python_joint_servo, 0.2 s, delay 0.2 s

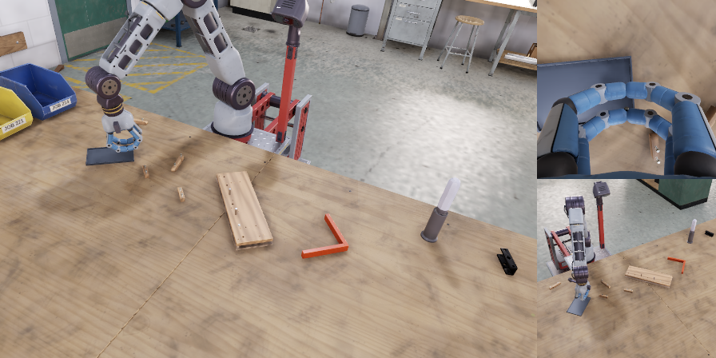R joints 22 23 113 -3 56 -149, 726 -175 30, -21 3 -98, -62 77 16, 0, tips 18 -6 130, 18 5 130, -18 6 130, -18 -7 130. Torso joints 217. Base. Camera 1561 660 764, -75 -29 -59, -42 90 9
arm.servo_j([0.381, 0.393, 1.967, -0.055, 0.986, -2.604])
arm.gripper.move(0.000)
arm.move_thumb(0.018, -0.006, 0.130)
arm.move_index(0.018, 0.005, 0.130)
arm.move_middle(-0.018, 0.006, 0.130)
arm.move_ring(-0.018, -0.007, 0.130)
torso.move(0.217)
base.move(0.000, 0.000, 0.000)

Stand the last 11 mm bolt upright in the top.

arm.servo_j([0.335, 0.346, 2.000, -0.038, 0.988, -2.510])
arm.move_thumb(0.018, -0.003, 0.128)
arm.move_index(0.018, -0.002, 0.126)
arm.move_middle(-0.018, -0.001, 0.125)
arm.move_ring(-0.018, 0.001, 0.126)
